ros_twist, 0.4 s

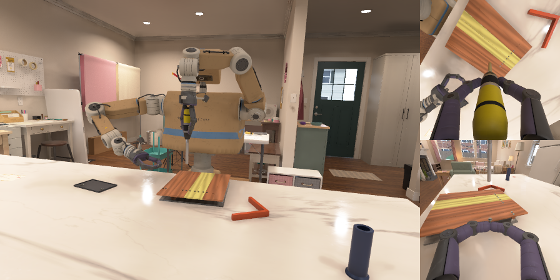R 370 -91 89, 24 93 -28, 97 -25 -1, 0, tips 0 -7 129, 0 6 129. L 399 44 260, 1 0 -100, 71 71 1, 25, tips 0 21 146, 0 -20 146. Base. Camera 1319 361 378, -96 -24 -16, -24 97 4

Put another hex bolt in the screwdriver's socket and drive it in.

right_twist: {linear: {x: 0.032, y: 0.140, z: -0.009}, angular: {x: 0.25, y: -0.07, z: -0.18}}
right_gripper: {position: 0.000}
right_thumb: {thumb_x: 0.000, thumb_y: 0.000, thumb_z: 0.000}
right_index: {index_x: 0.000, index_y: -0.003, index_z: 0.000}
left_twist: {linear: {x: 0.000, y: 0.000, z: 0.000}, angular: {x: 0.00, y: 0.00, z: 0.00}}
left_gripper: {position: 0.010}
left_thumb: {thumb_x: 0.000, thumb_y: 0.000, thumb_z: 0.000}
left_index: {index_x: 0.000, index_y: 0.000, index_z: 0.000}
cmd_vel: {linear: {x: 0.000, y: 0.000}, angular: {z: 0.000}}
